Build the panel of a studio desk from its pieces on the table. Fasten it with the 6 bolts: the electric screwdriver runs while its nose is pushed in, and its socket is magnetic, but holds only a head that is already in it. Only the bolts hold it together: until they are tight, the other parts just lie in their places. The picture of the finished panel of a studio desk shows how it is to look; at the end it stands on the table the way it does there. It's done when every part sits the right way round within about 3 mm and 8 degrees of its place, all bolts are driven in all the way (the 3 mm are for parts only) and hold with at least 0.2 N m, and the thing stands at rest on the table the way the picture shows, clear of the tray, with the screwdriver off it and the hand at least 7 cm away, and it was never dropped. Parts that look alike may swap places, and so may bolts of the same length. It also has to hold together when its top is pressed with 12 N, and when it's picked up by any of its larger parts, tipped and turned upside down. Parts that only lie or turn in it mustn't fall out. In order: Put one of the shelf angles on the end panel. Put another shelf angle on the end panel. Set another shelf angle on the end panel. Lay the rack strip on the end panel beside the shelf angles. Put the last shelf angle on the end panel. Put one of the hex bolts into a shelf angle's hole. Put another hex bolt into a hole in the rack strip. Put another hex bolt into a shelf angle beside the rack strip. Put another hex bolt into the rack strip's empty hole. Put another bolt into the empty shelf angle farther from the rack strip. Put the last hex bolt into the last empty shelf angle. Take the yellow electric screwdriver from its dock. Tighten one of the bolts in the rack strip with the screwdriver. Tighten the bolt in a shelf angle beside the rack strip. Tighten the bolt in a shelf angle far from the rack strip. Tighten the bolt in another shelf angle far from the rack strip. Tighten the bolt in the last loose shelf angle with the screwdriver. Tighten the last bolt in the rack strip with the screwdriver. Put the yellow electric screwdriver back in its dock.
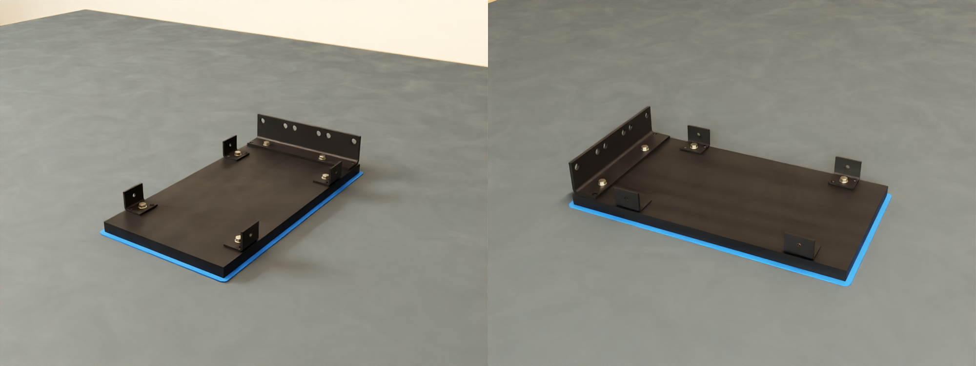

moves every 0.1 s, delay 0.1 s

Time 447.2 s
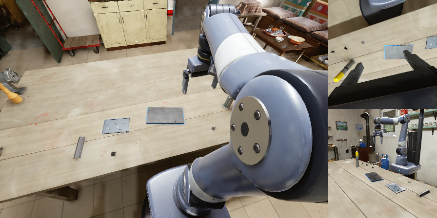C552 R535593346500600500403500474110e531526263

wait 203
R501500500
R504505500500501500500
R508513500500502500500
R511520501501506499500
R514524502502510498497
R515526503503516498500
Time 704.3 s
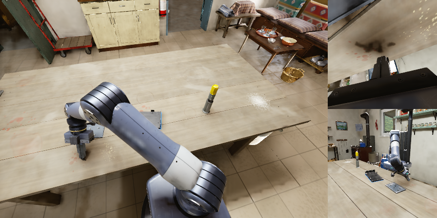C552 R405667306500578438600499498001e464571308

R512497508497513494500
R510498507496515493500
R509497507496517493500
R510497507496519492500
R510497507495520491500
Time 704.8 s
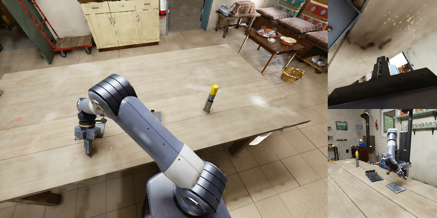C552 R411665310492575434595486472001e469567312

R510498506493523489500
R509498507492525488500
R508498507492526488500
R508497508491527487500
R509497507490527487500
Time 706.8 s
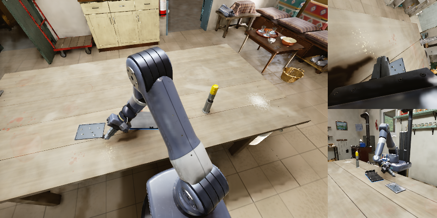C552 R429662329432558456436423496001e493554321

R511499509483525491500
R510499509483525492500
R510499510482525492500
R510499510482525493500
R510499510482524494500
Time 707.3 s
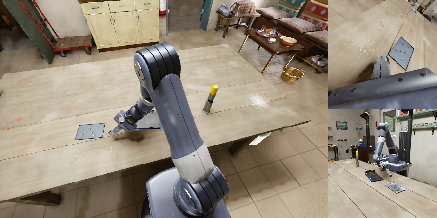C552 R434662335424559471436443551001e498551321

R510499510482524494500
R511499509484522495500
R511499509486520496500
R511499509487518497500
R510499508488517497500
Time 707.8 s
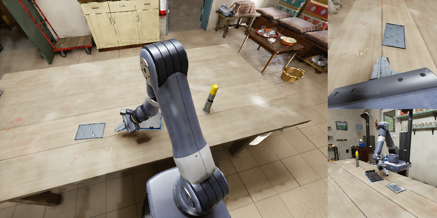C552 R439661340421560484459469586001e502548320

R510499508490515498500
R511499508491513499500
R512499509492512499500
R512499509493512499500
R513502509494510499500
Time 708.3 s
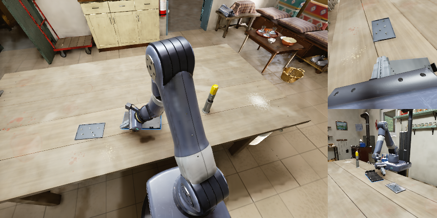C552 R445661345421561496488491599001e505547320

R513505509496508499500
R509511505
R504514501
R501509500500500500500
hold
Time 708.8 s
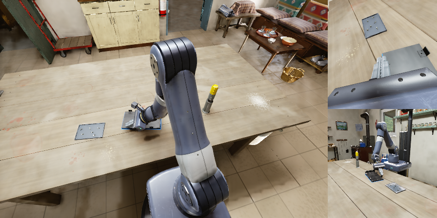C552 R449666349421562501500498600001e507549324

hold
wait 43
R500500500
R500501500
R500502500
R500502499
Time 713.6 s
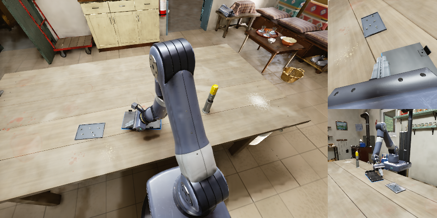C552 R449667349421562501500498600001e506550324

R500501499
R501501499
R501501500
hold
hold
R501502500
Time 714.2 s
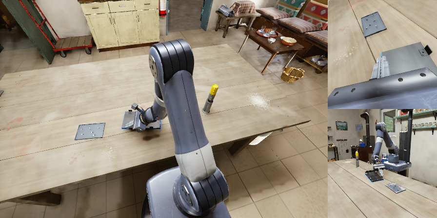C552 R449667349421561501499498600001e506551325

hold
hold
hold
R500502500
hold
R500503500
R499504500
R499505500
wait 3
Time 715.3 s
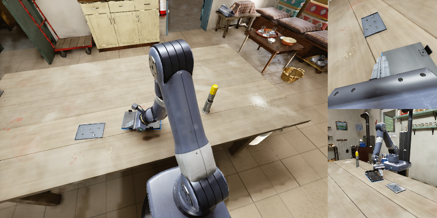C552 R449667349421561501499497600001e506551326

hold
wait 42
R501501499
R501501499499500499514
R501500499499500500509
hold
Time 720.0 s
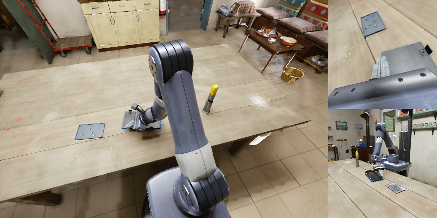C552 R449668349421562501500498600001e506551326

hold
hold
R500496500
R500492500
R500490500
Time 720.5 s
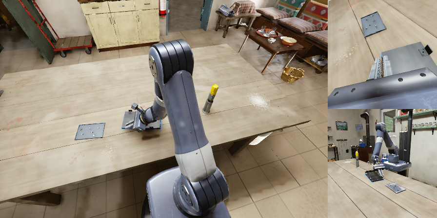C552 R449668349421561501500498600009e506551325

R500489499
R501488499
R502490499
R501494500
hold
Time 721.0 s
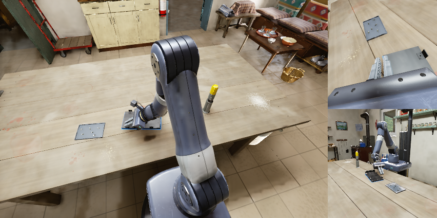C552 R449662349421561501500498600009e508547321

hold
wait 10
R502500500
B500501500
R503499500 B500503500
R504499500 B500504500
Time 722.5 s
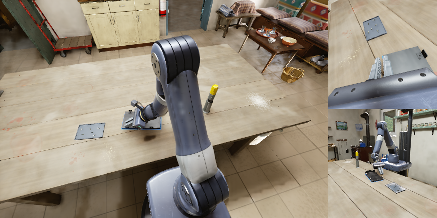C552 R449662349421561501500498600009e508547321

R504499501 B500504500
R505499501 B500505500
R507499501 B500506500
R507500501 B500506500
R508500502 B500507500
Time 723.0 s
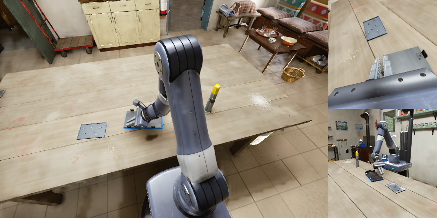C552 R452662350421561501500498600009e510546322

R509500502 B500509500
R509499502 B500509500
R510499502 B500510500
R511499503 B500511500
R511500503 B500511499
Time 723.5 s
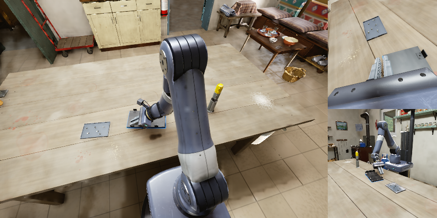C552 R457662351421561501500498600009e513546323

R512500503 B500512499
R513499503 B500513500
R513499503 B500513500
R514500503 B500514500
R514500503 B500514500
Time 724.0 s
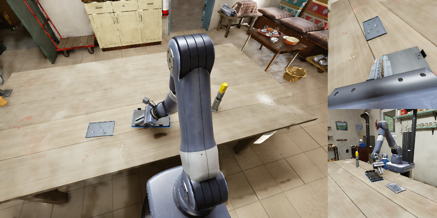C552 R464662353421561501500498600009e518546324

R515500503 B500515500
R515499503 B500515500
R515499504 B499516500
R516499504 B499516500
R516500503 B500516500
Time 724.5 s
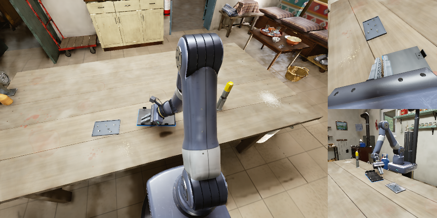C552 R472662355421561501500498600009e523546325

R517500504 B501517499
R516500504 B500517499
R517500504 B500517500
R517499504 B500517500
R517500504 B500518500
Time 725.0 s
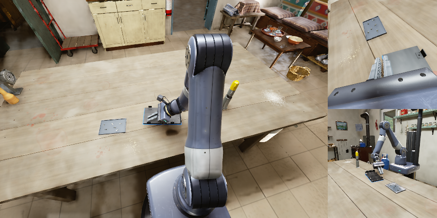C552 R480662358421561501500498600009e528547326

R517500504 B500517500
R517499504 B500517500
R517499504 B500517500
R516500504 B500517499
R516500504 B500517499
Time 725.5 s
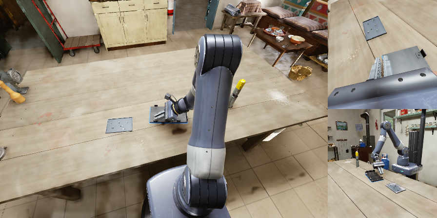C552 R489662360421561501500498600009e534547327

R516500504 B500517500
R516499503 B500516500
R516499503 B500516500
R515500504 B499516500
R515500504 B499515500
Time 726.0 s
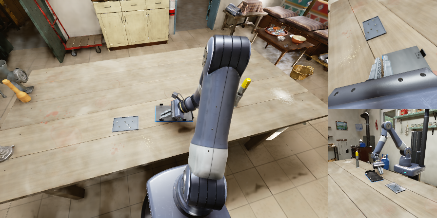C552 R498662363421561501500498600009e540548328

R515499503 B500515500
R515500503 B501515500
R513500503 B500514499
R512500503 B500513499
R512499503 B500512500
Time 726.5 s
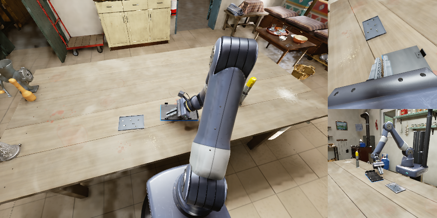C552 R506662365421561501500498600009e545549328

R512499503 B500512500
R512500502 B500512500
R510500502 B500511500
R509500502 B500510500
R509500502 B500509500
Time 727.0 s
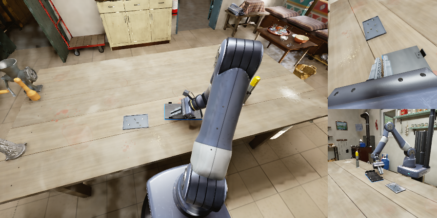C552 R512662366421561501500498600009e548550328

R508499502 B500509500
R508499502 B500508500
R507499501 B500507500
R506500501 B500506500
R505500501 B500505500
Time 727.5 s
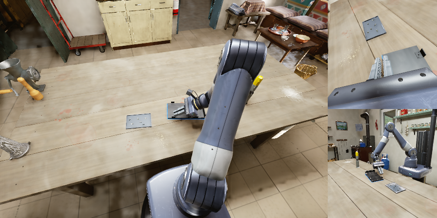C552 R516662368421561501500498600009e551551329

R504500501 B500504500
R503499500 B500503500
R502499500 B500502500
B500502500
R501500499
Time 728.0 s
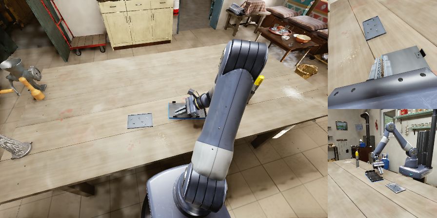C552 R518662368421561501500498600009e551552329

hold
hold
hold
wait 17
R497498499
R492494499501499500504
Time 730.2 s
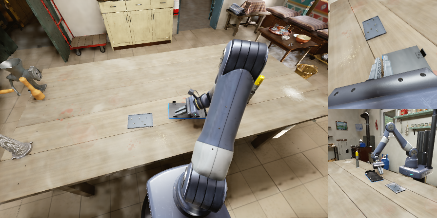C552 R518662368421561501500498600009e552552329

R486494500502496499500
R480498500504492497506
R478500499506487496500
R479500498508483495509
R480501498510479494500
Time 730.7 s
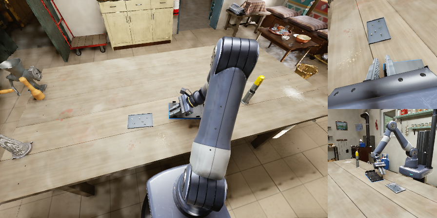C552 R509660368424565493484491598024e545550328

R481502498512476493509
R482503497512475493500
R482503497513474493508
R482502498513473492500
R483502499513473492509
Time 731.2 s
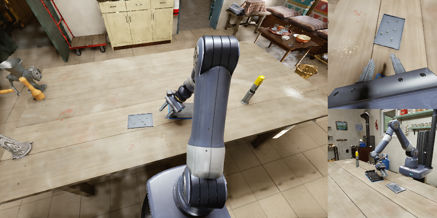C552 R498662366441578478440476576045e534549329

R482503499513474492500
R482503499513474493509
R482502499513473493500
R483501500513474492509
R483501501512474492500
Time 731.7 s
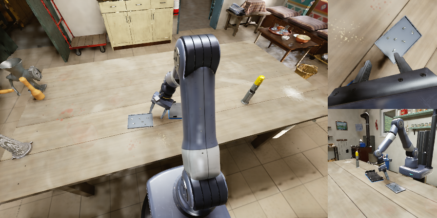C552 R488664366466591475408474530067e521547326

R483502502513474492508
R482502502513474492500
R482501501513474493506
R483501501512476494500
R483501501510479494504
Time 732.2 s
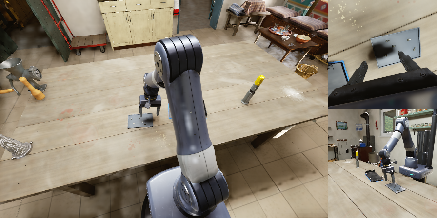C552 R479665367489599487404487476085e510546321

R482501502508483495500
R481501502507486496500
R482501501505490497500
R482500501503494498500
R487499500
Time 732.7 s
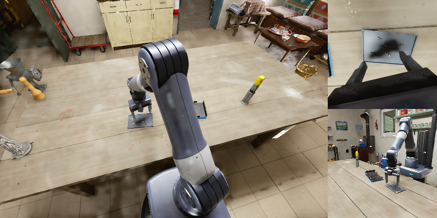C552 R468666368500600499413499450089e501547318

R494499499501499500504
hold
R501499500
hold
hold
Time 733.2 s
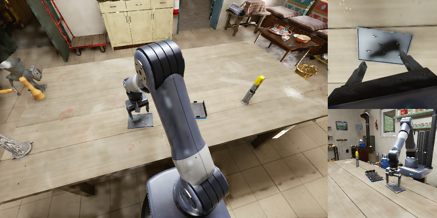C552 R466666368500600500414500449093e499548318

R501499499500500500497
hold
hold
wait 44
R502497500499498499496
R503493500498495496500
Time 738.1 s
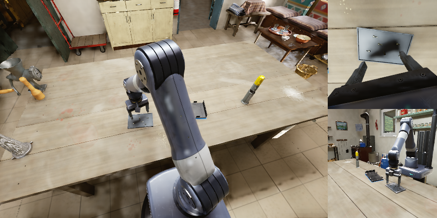C552 R466665368500600500414500449090e499548318

R504491499496490492489
R505492497494485487500
R508492497493481484490
R510493496492479482500
R511494496491478481488
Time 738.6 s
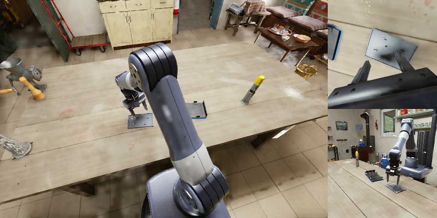C552 R469661368523597493432511428068e495550318

R511496496491478481500
R511498497492477481487
R511501498492477481500
R509502498491477480488
R508503499491477480500
